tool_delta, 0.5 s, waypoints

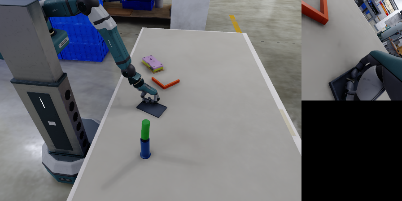R -3 791 870, 1 99 -17, 99 -3 -15, 6, tips 18 32 106, 18 61 108, 7 43 74. Base. Camera 1551, 0 66 75, 100 0 0

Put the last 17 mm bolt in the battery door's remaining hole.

R500500500500500500494t500505500i500496500m500500500 B500500500
